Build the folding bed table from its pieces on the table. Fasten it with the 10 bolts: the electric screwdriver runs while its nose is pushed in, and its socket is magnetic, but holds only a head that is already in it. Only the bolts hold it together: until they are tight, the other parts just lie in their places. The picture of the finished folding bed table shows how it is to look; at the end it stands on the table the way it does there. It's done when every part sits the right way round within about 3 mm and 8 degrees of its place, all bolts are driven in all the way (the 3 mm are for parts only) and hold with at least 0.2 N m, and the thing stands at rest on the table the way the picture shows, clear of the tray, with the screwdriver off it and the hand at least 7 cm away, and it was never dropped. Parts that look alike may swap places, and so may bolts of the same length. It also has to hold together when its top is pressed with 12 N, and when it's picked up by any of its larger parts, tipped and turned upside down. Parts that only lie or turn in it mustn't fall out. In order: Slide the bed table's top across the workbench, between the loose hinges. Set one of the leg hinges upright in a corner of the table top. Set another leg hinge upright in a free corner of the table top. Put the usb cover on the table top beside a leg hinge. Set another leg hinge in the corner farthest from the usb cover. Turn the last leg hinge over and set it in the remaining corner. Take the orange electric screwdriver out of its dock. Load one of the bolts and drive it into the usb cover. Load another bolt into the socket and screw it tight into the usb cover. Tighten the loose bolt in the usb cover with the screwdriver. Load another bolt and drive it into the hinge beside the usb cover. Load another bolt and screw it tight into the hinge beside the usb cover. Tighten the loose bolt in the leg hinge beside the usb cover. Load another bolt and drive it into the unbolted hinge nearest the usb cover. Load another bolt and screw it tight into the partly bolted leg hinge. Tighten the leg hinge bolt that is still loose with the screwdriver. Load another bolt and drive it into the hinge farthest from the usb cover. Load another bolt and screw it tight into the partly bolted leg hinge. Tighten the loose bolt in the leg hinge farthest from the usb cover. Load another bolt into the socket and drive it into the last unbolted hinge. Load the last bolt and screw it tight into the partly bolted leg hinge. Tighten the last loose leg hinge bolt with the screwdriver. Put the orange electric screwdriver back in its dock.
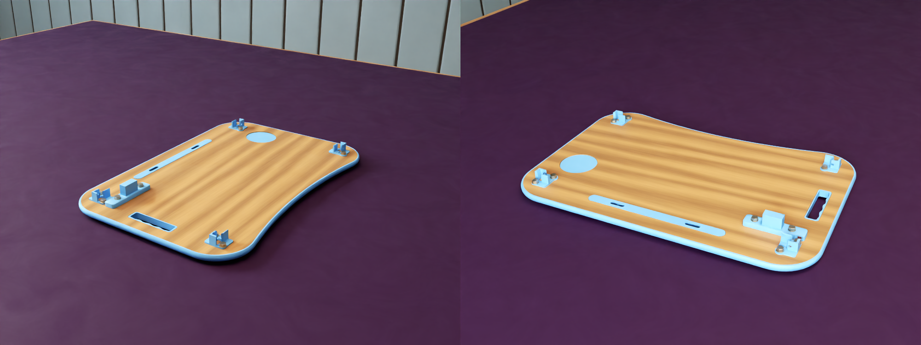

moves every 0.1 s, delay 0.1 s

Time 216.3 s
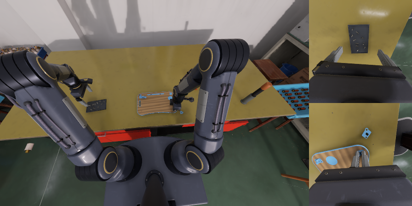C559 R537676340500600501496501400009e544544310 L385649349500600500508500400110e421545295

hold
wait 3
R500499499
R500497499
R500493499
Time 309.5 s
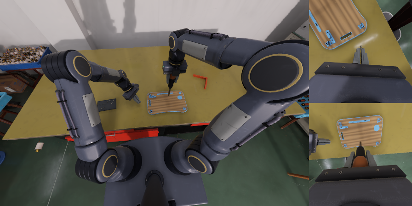C559 R523613352500600500600500508034e555531284 L476663348551583476458500409003e433555312

L548491501490484472500
L548490502492484471500
L547489503494483471500
L547489502496482471500
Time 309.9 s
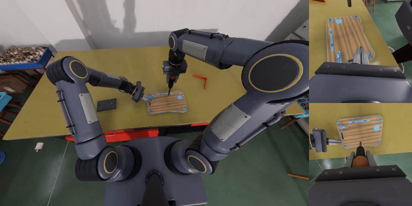C559 R523613352500600500600500508034e556531284 L497659349584551484481499402003e423567318

L545489503498483472500
L541490504500485475500
L537492504501488479500
L531494503501491486500
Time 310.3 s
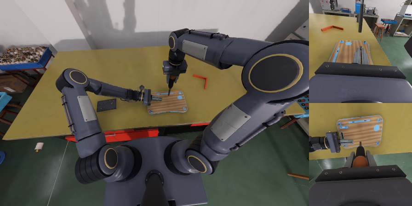C559 R523613352500600500600500508034e556531284 L516655351599516503503499400003e413586324

L525496502501494491500
L516497501
L508499501501499499500
L503499500
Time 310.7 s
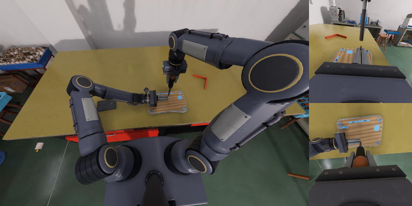C559 R523613352500600500600500508034e555531284 L524654352599508508508500400003e414594326

hold
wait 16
R500499499
R500502499
R500505499
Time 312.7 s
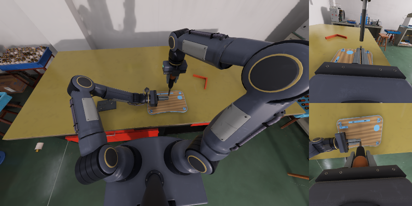C559 R523613352500600500600500508034e555531284 L524654352599508508508500400003e414594326

R500507498
R500508498
R500507498
R500505499
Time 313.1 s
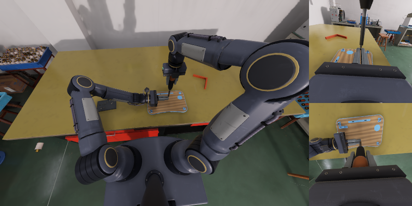C559 R523617352500600500600500508034e555531285 L524654352599508508508500400003e414594326

R500505499
R500505499
R500504499
R500504499
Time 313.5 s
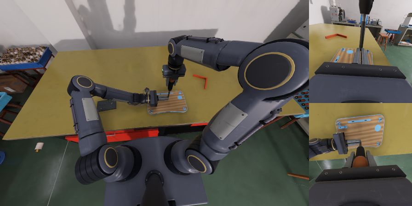C559 R523619352500600500600500508034e555531285 L524655352599509509509500400003e414594326

hold
R500501499
R499498499
R499496499
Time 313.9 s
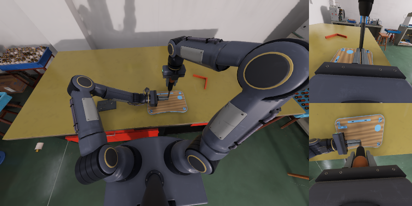C559 R523619352500600500600500508034e554531285 L524654352599509508508500400003e414594326

R500496499
R500496499
hold
hold
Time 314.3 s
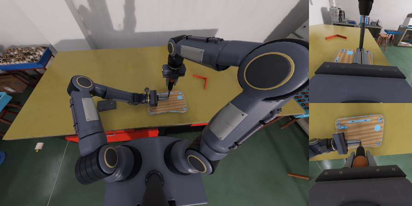C559 R523618352500600500600500508034e555531285 L524654352599508508508500400003e414594326

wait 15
R500499499
L500501499500500501515
R500499499 L501500499500500500507
hold
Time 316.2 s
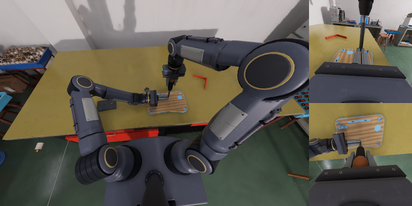C559 R523619352500600500600500508034e555531285 L524654352599508508509500400003e414594326

hold
hold
hold
R500497499
R500493500
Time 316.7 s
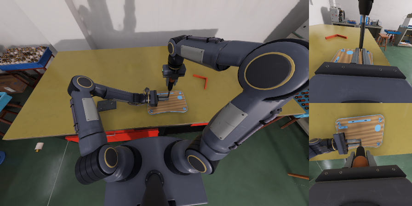C559 R523618352500600500600500508034e555531285 L524654352599508508509500400009e414595326

R500489499
R500489498
R499491499 L497500499500499501497
R498494501 L491501499500499503500
